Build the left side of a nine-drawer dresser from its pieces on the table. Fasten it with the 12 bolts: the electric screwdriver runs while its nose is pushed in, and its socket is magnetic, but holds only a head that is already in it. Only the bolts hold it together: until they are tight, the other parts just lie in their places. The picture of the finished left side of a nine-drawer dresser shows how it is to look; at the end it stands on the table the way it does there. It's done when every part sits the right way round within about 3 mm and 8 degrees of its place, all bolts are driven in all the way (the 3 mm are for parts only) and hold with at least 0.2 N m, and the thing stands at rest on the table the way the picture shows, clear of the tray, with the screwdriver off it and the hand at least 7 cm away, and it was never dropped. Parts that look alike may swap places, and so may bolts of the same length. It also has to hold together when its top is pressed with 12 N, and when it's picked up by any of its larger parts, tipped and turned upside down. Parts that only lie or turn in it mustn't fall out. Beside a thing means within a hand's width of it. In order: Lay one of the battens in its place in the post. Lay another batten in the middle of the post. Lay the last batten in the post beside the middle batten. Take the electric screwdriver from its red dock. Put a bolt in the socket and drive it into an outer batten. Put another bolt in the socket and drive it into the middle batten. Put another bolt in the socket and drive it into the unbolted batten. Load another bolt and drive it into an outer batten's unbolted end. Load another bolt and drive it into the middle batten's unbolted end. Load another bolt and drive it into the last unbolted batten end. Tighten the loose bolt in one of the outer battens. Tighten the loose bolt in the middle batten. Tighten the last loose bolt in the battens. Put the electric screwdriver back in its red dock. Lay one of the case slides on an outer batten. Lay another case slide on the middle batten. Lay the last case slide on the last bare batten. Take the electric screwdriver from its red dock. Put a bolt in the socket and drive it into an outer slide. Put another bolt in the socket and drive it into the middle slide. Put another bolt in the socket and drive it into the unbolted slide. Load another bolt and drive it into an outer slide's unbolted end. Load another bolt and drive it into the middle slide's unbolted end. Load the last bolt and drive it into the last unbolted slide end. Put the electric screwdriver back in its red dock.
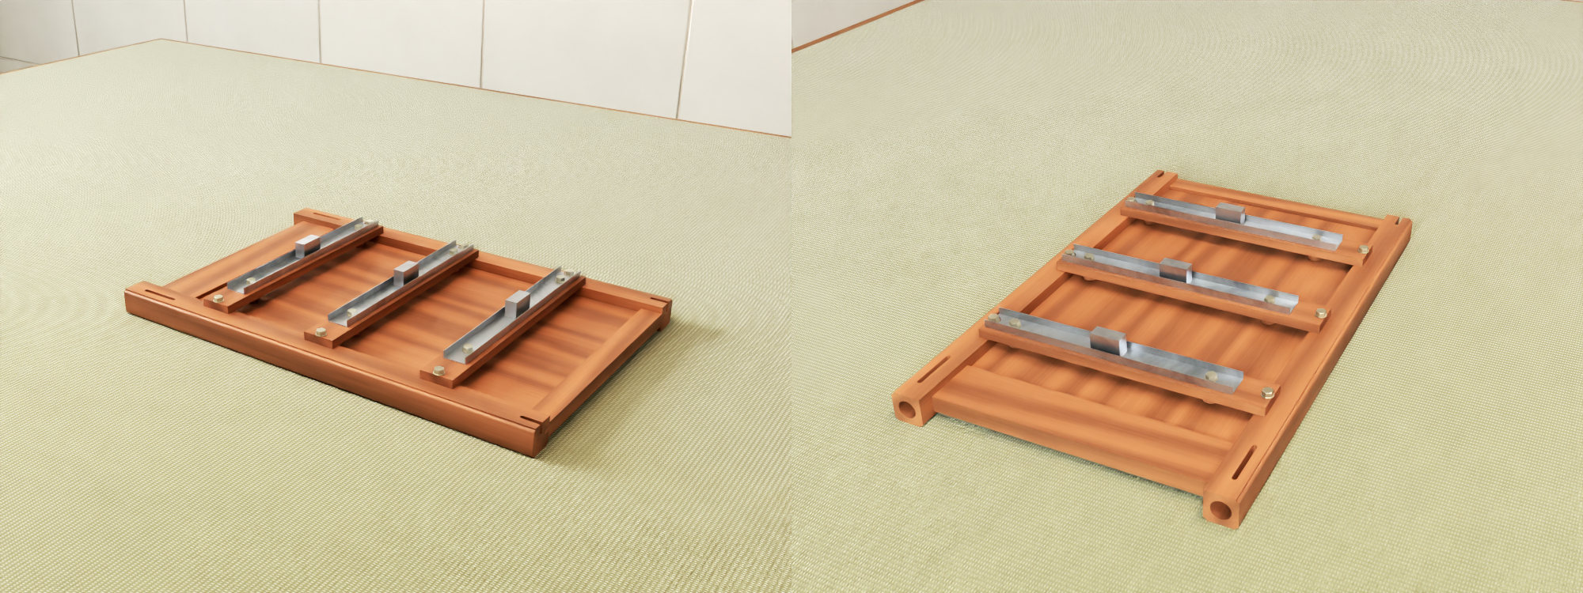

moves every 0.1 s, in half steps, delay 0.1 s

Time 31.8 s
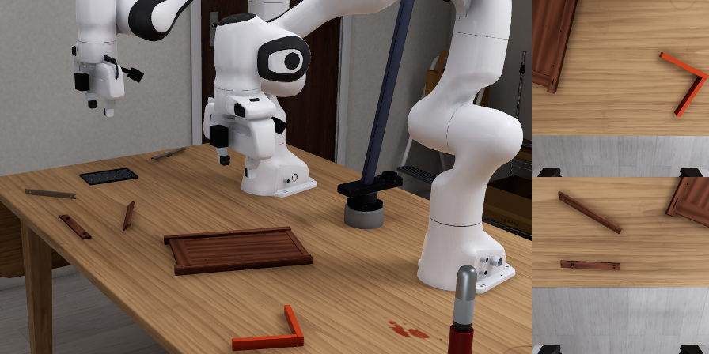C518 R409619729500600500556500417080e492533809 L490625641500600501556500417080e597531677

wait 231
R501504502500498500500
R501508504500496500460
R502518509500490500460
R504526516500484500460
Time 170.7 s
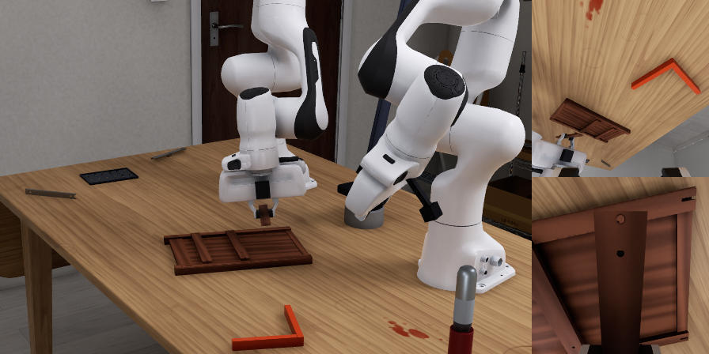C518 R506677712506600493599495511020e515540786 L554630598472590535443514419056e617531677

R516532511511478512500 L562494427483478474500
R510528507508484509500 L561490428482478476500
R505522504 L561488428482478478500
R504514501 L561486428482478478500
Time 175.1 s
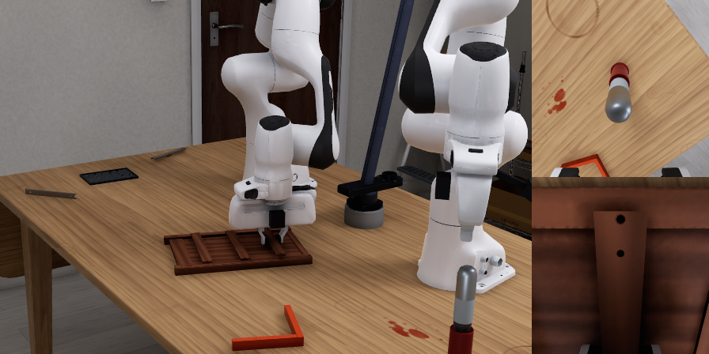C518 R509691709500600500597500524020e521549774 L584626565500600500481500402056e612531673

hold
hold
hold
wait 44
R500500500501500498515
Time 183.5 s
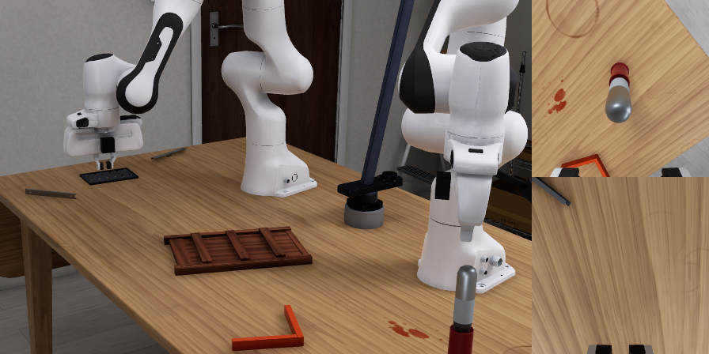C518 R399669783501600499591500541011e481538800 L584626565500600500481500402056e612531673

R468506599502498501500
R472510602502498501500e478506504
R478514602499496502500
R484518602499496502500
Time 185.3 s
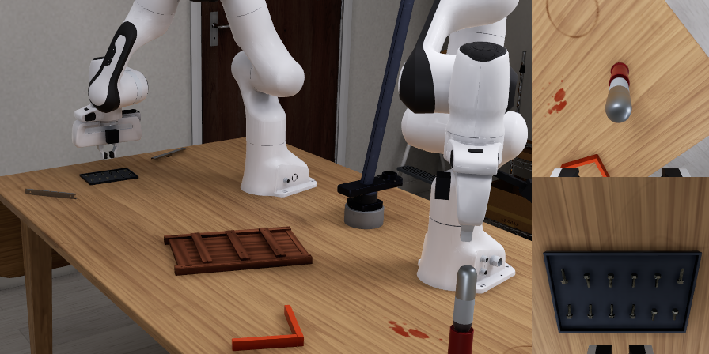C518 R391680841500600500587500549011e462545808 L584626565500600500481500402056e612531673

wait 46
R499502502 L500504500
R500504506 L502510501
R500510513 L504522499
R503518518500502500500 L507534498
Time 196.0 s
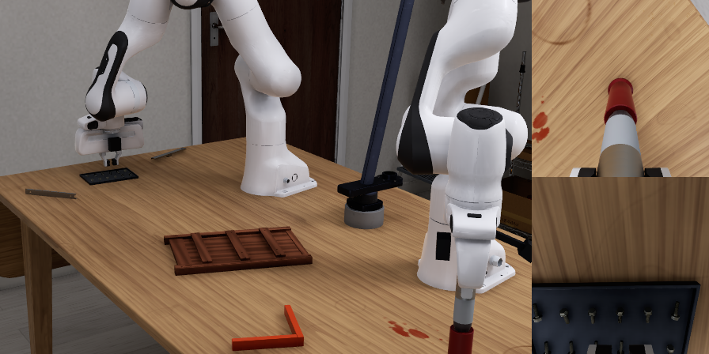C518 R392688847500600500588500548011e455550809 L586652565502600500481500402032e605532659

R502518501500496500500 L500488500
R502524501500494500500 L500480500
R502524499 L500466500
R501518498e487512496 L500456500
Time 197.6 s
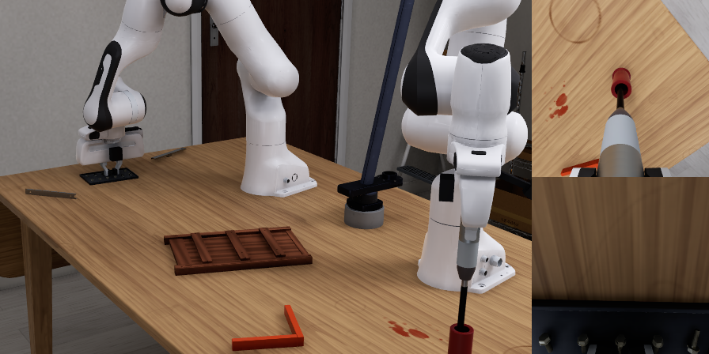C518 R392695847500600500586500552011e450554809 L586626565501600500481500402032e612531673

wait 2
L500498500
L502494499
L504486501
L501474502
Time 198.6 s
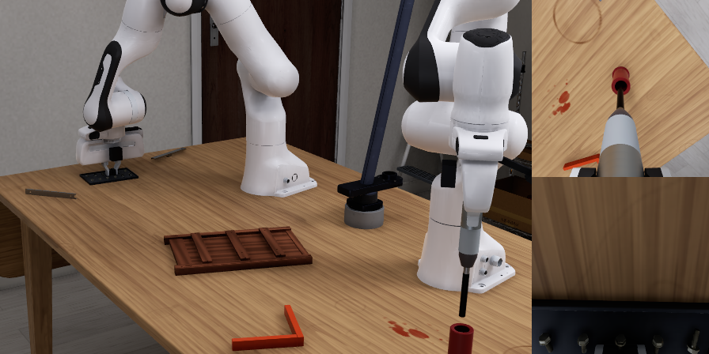C518 R392695847500600500586500552002e450554809 L586620565502600500481500402032e614531676

L498496499
hold
L500498500
hold
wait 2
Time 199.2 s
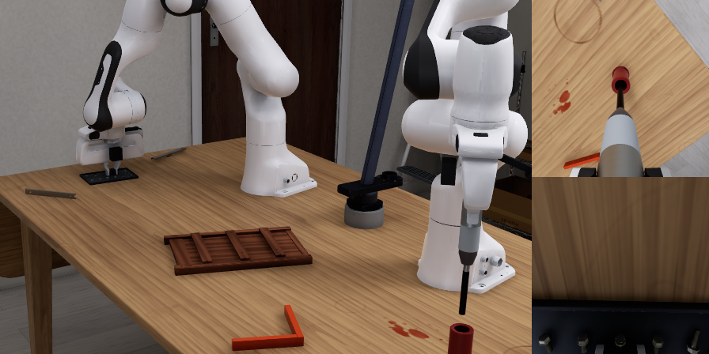C518 R392695847500600500586500552002e450554809 L586620565501600500481500402032e614531676

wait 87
L499498502
R500496500 L492496506
R500492500 L484494512500498500500
R502482494498504499500 L470488524500494500500
R505474485497508497500 L456482535500492500500
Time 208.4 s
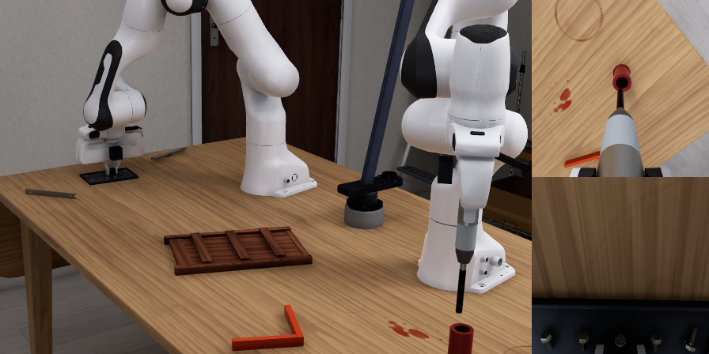C518 R392694847500600500586500551002e452553809 L583619567502600500482500402032e614531678

R507460471495514494500 L440476549500492500500
R513450458492522491500 L428474558502490501500
R518442441491534489500 L425472563500490500500
R524438426488540486500 L424474565500488500500
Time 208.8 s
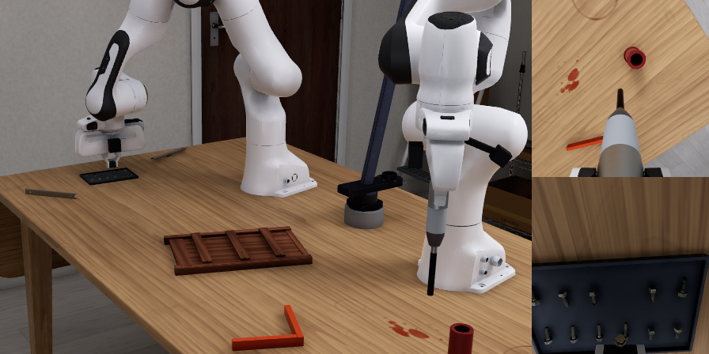C518 R395684839504600495592498538002e462545808 L570614578502600500490500401032e616532685

R525436416486544483500 L422474566502488501500
R524438413485548481500 L420474566502488501500
R525444409486548477500 L415476567502488501500
R527448408487548475500 L414482570500488500500
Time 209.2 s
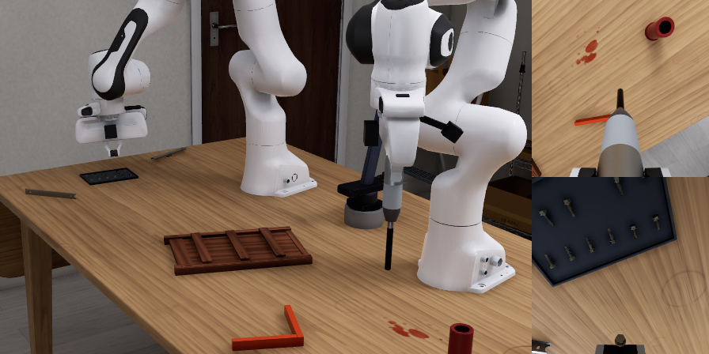C518 R400671822513598482599488505002e475537813 L553609592502600500499500400032e618533691

R528454406489548474500 L414486570500490500500
R527460404490548472500 L415490568499490502500
R527468402491548468500 L415496568501488502500e484498504
R530476400491548468500 L415498568502488501500
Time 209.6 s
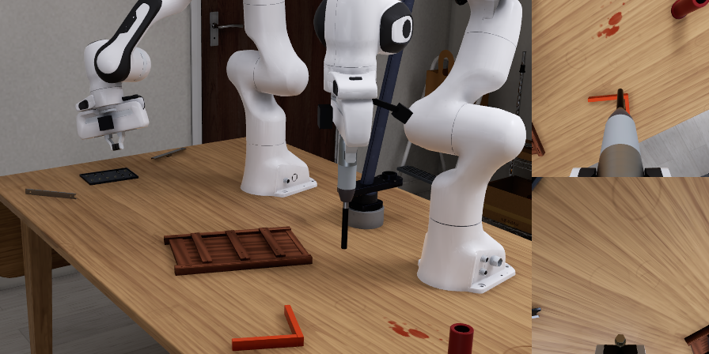C518 R406662802523592469590468471002e482534817 L535607607502600500508500400032e616533692

R530486400491548466500 L417498569502488501500
R528494400492546464500 L416498571499488502500
R528498398494544463500 L416498571499488502500
R528498398497544461500 L414496570502488501500
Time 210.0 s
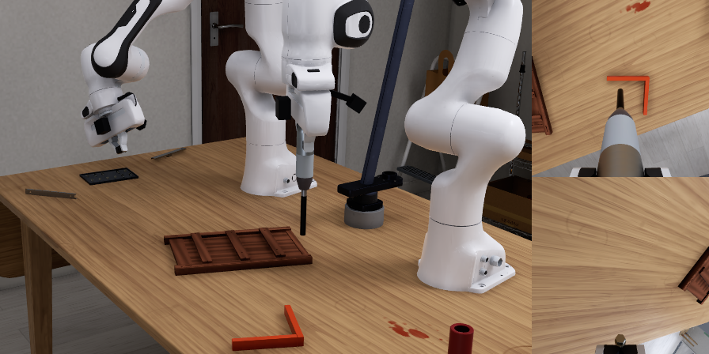C518 R412660781532584455564446445002e482535813 L517607622502600500518500402032e612532691

R528500400497542460500 L413498568502488501500
R527502404498540458500e487514452 L412500570500488500500
R529504404499540456500 L414500570499488502500
R529502404499538456500 L414500570501488502500
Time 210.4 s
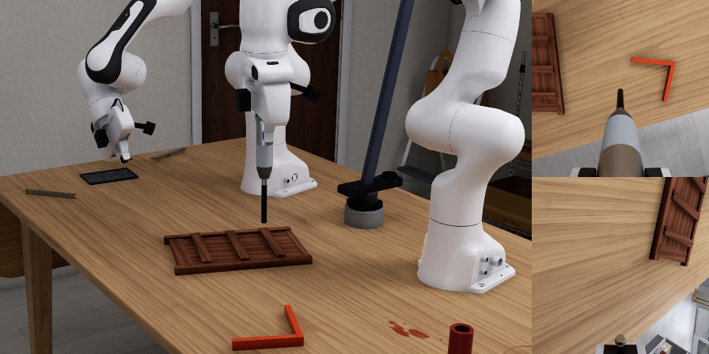C518 R418660760540572444525432431002e480537804 L499607637502600500528500404032e604531685

R529502404501536454500 L416502571502488501500
R527502404502534452500 L418504572502488501500
R529506402502532451500 L417506569499488502500
R529512402504532451500 L415510567499488502500
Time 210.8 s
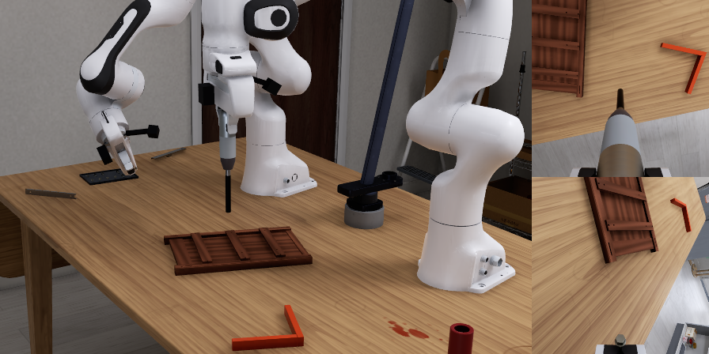C518 R424660739547558434482433428002e477541795 L481607653502600501537500407032e594532678

R529518404505528449500 L417514569502488501500
R529522404505526447500 L417514569502488501500
R529522404505524447500e484542441 L417514569502488501500
R529522404505524447500 L419516570501488502500
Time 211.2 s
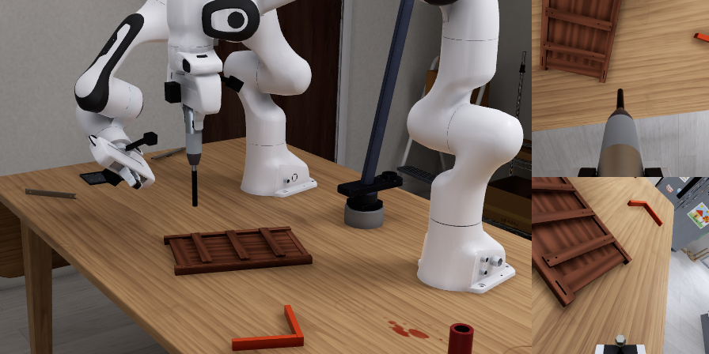C518 R431663719552543426445451432002e473549783 L463610667503600501546500411032e578536667

R528522406506522445500 L422518564499490502500
R527524408508518446500 L428520560499490502500
R527520410506514452500 L442520547502492501500
R527514416504512459500 L456518535502494501500
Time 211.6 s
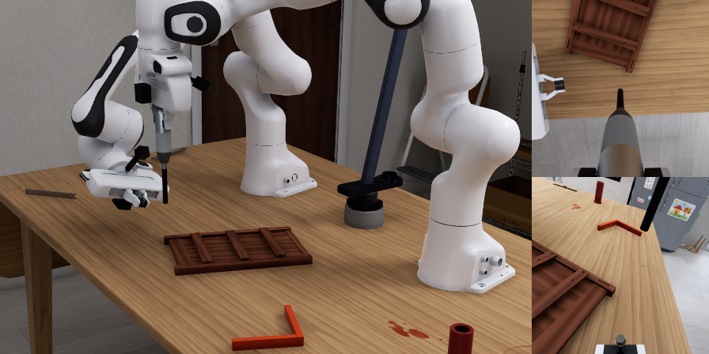C518 R437668699556526421423482439002e470558773 L447615681502600501554499416032e562544663

R524508432502510471500 L473512519
R519506449503506482500 L486508511
R514504467501504490500 L496502505
R510502482 L499502502
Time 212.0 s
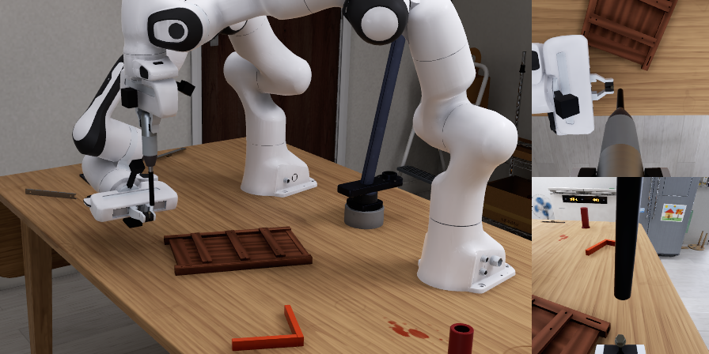C518 R442669686556518419418499443002e469563769 L442617685502600501555500417032e558547663

R504500493
L501498498500498500500
hold
hold
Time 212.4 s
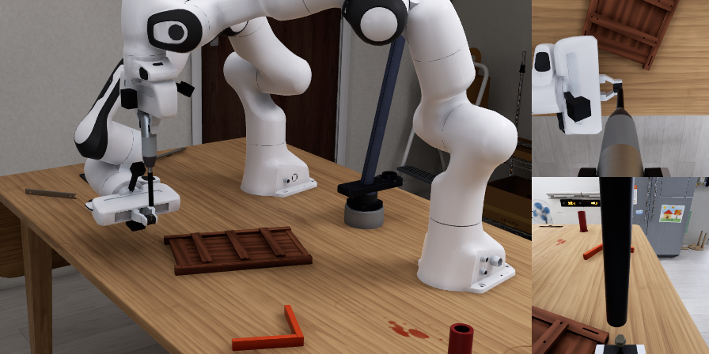C518 R443669684555517418417500444002e469563769 L442618685502600501556500417032e558547663

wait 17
L500500500
L500504500
L501510498
L501516498e497504491
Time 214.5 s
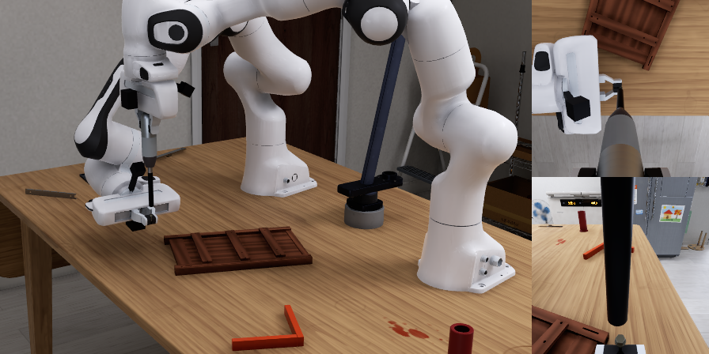C518 R443669684555517418417500444002e469563769 L442618685502600501556500417032e558547662

L499516498
L498514499
L500510500
L500508500
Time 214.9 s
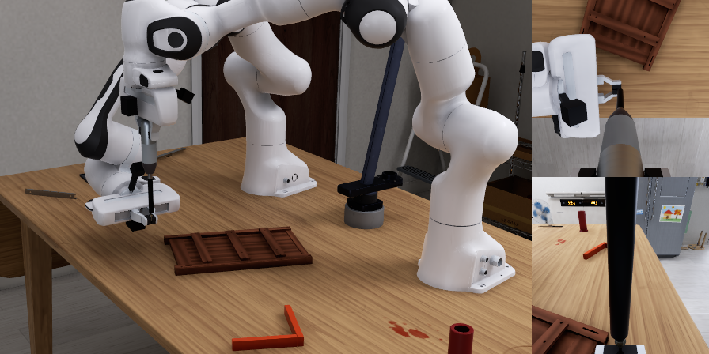C518 R443669685555517418417500444002e469563769 L442622685502600501556500417032e557548661

L500504500
L500502500
L499502502500512500500
L500502500500530500500
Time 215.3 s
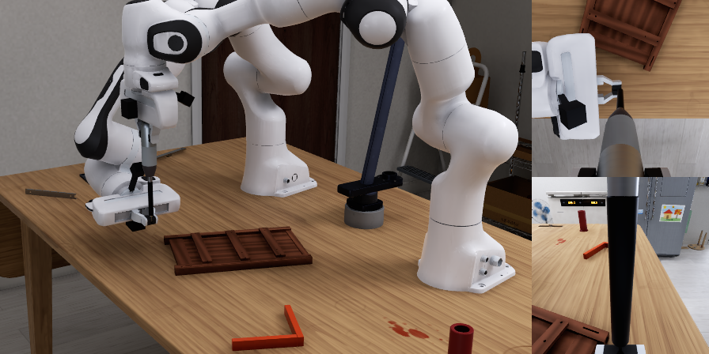C518 R443669685555517418417500444002e469563769 L442623685502600501555500417032e557548661

L500502500500556500500
L501502498500580500500
L500502500500596500500
L500500500500602500500
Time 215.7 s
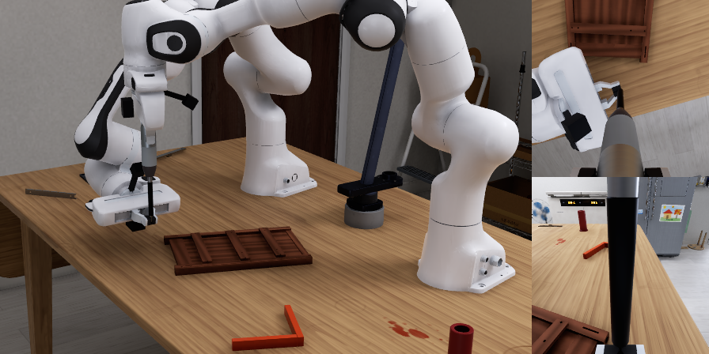C518 R443670684555517418417500444001e469563769 L442623685502600500510500400032e557549659

L500500500500606500500e496508478
R500500500 L500498500500606500500
L500498500502594501500
L500498500502574501500
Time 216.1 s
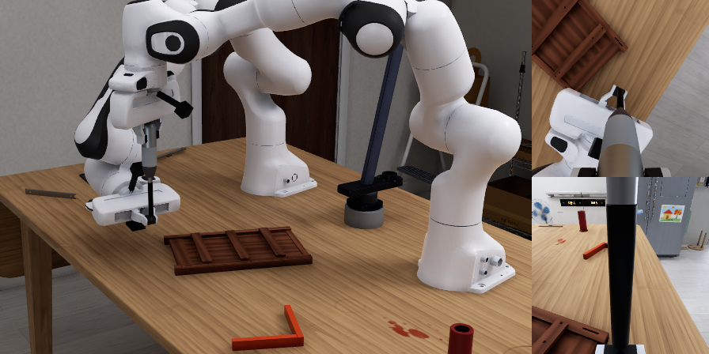C518 R443669684555517418417500444002e469563769 L442623685502600499436500423032e556551655

L500498500500544500500
L500498500500516500500
hold
hold
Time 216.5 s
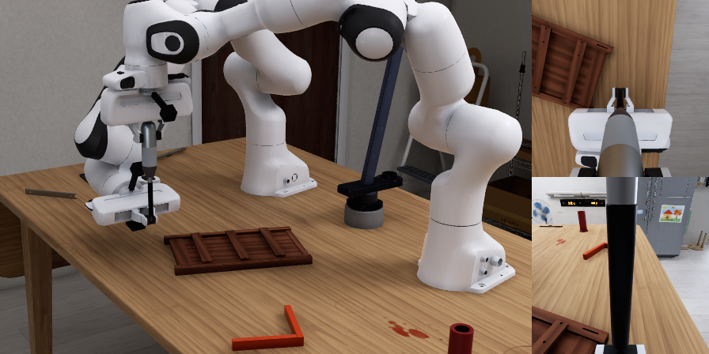C518 R443669684555517418417500444002e469563769 L442623684501600499417500444032e556551654

hold
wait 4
R500500500500500500514
R500500500500500500513
hold
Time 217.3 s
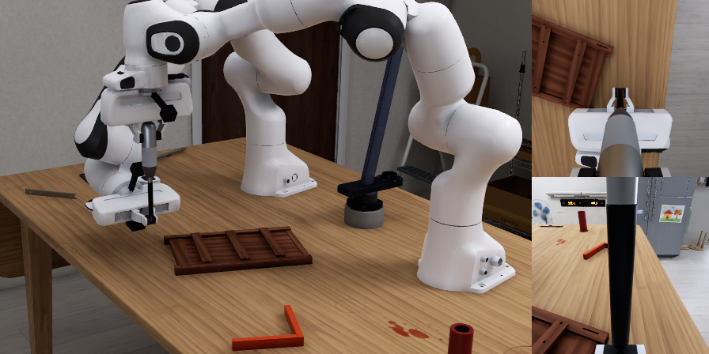C518 R443669684555517418417500444014e469563769 L442623684501600499417500444032e556551654

hold
hold
L500494500
L498488499
L498478499
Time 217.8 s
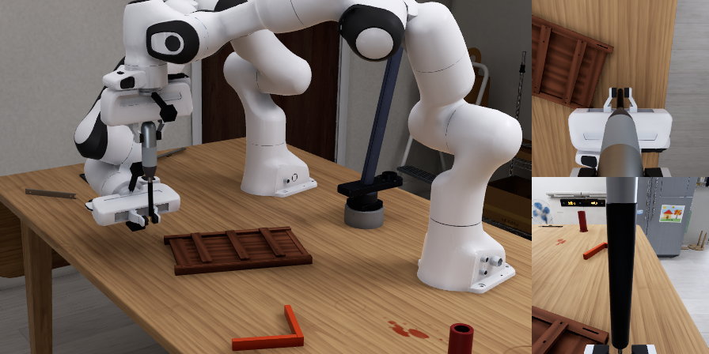C518 R443669684555517418417500444015e469563769 L442623684501600499417500444032e556551654

L500476500
L499478502
L500486500
L500492500
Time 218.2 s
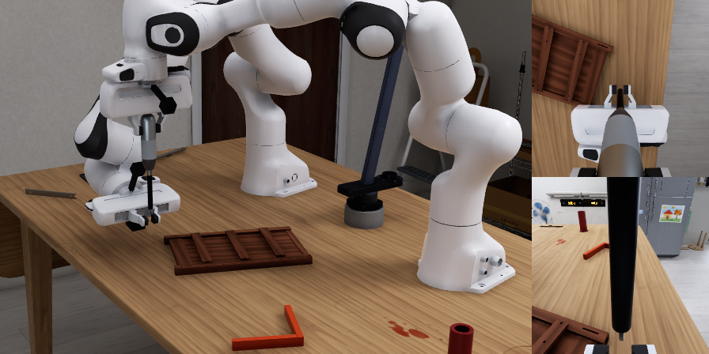C518 R443669684555517418417500444015e469563769 L442618685501600499417500444032e557550655

hold
hold
hold
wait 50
R498500501 L504500499500498500500
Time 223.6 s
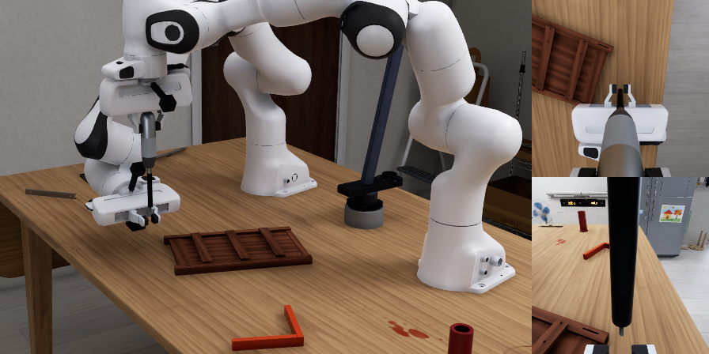C518 R443669684555517418417500444015e469563769 L442618685501600499417500444032e557550655

R496500507 L509502498500494500500
R489498517502500501500e504496501 L517506499500490500500
R483496528504500501500 L524510497500484500500
R477496543505500504500 L533514495500478500500
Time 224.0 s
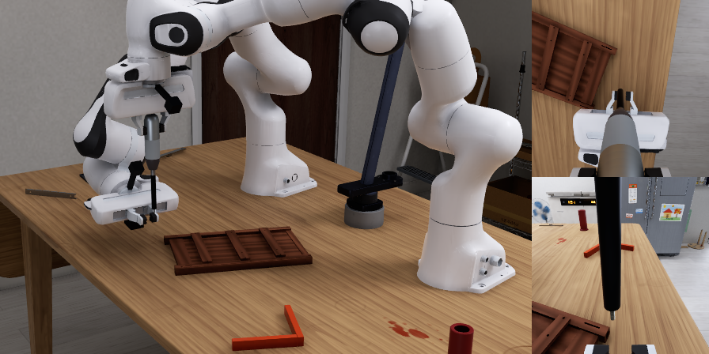C518 R441669688555518419417500444015e470562770 L445620684501600499422500438032e560548655

R472500560509500505500 L540516493500472500500
R466504580514500508500 L542518492500470500500
R467506590519500512496 L542518492500470500500
R464506598523500513500 L544520492500470500500
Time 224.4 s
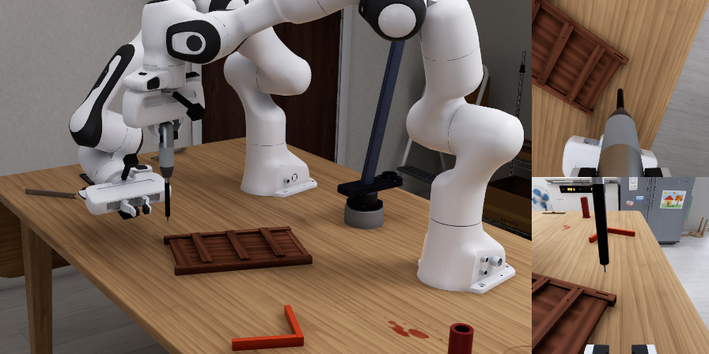C518 R434670704553529420417500445015e469557776 L454624682501600499438500422032e567542658

R464504600523500513500 L544520492500468500500
R464502600525500514506e512470529 L544520492500468500500
R464502598525500514500 L544520492501470498500
R465502596525500514500 L544518492500470500500
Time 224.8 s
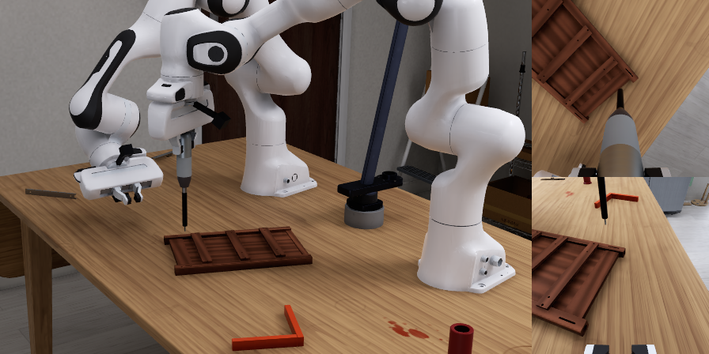C518 R426670725549548427416502445011e471550782 L463629681501600500458501409032e575538663

R459502601525500514500 L542520492500470500500
R461500597525500514500 L536524492500474500500
R461500597527500514500 L529528494499480498500
R463500597526500516500 L522526496498486499500
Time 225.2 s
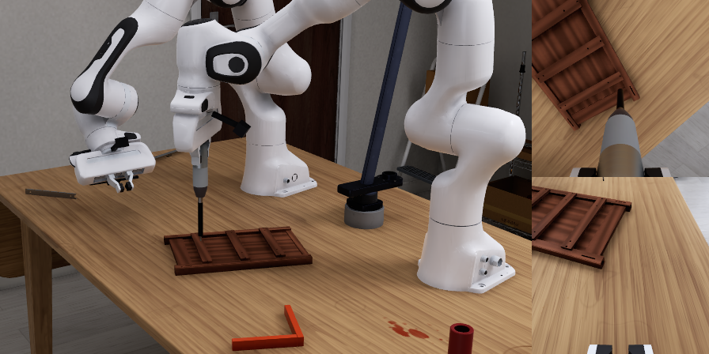C518 R418671746543565437416503446011e473546789 L471634679502600500477501403032e580535667

R464502600525500516500e510484522 L515524498500492500500
R465502602525502514500 L507518498500496500500
R467502603525502514500 L502514499
R465502602525502516500
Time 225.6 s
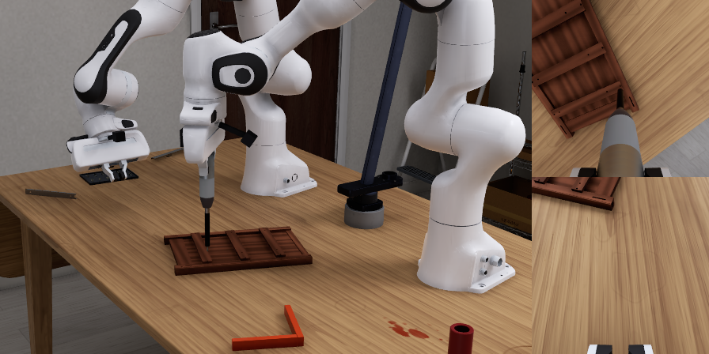C518 R411671768534579449415503448011e474542795 L473639679502600500481500402032e579535667

R463504602525500516500
R461506601527500514500
R461508601527502514500
R462510599525502516500e493506494
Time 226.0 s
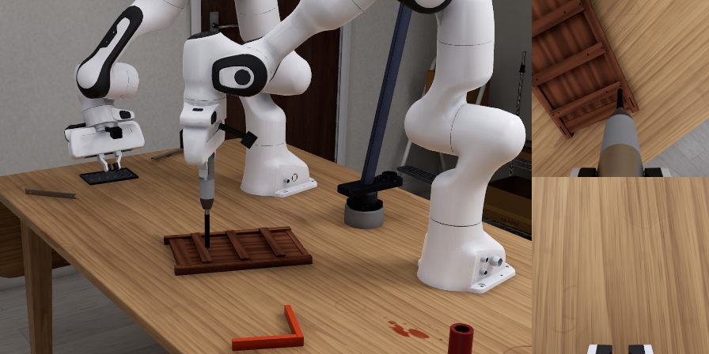C518 R403672789525590464414503450011e474541798 L473639679502600500481500402032e579536667

R463512597525502516500
R463518597525502516500
R461522597525502516500
R463526597525502516500
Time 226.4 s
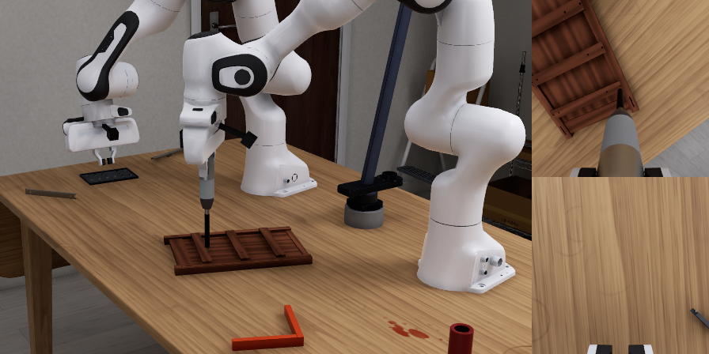C518 R395675810514597479413502451011e470544796 L473639679502600500481500402032e579535667

R463530595523502515500
R465534590521502515500
R468536578519502512500
R477532562517502511500
